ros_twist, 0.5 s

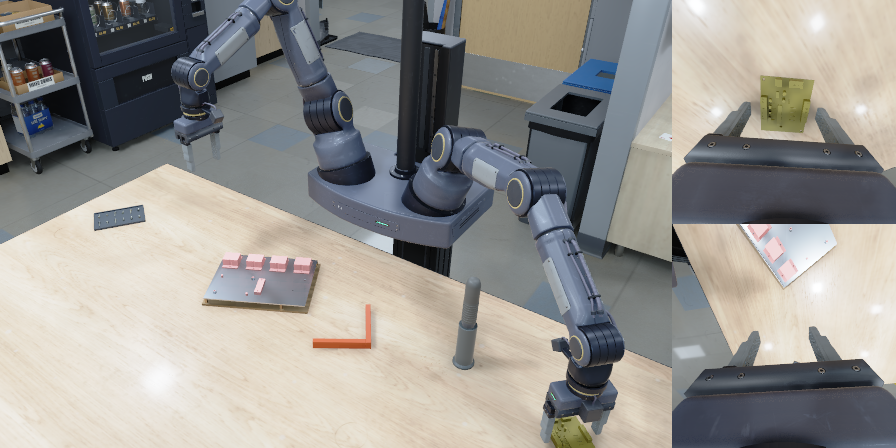R 420 -319 294, 0 0 -100, 100 -6 0, 70. L 447 672 22, 0 0 -100, -73 68 0, 94. Base. Camera 1331 799 1007, -66 -51 -54, -60 80 -2

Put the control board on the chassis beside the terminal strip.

right_twist: {linear: {x: 0.000, y: 0.000, z: 0.000}, angular: {x: 0.00, y: 0.00, z: 0.00}}
right_gripper: {position: 0.070}
left_twist: {linear: {x: 0.002, y: -0.001, z: -0.018}, angular: {x: 0.00, y: 0.00, z: 0.00}}
left_gripper: {position: 0.094}
cmd_vel: {linear: {x: 0.000, y: 0.000}, angular: {z: 0.000}}
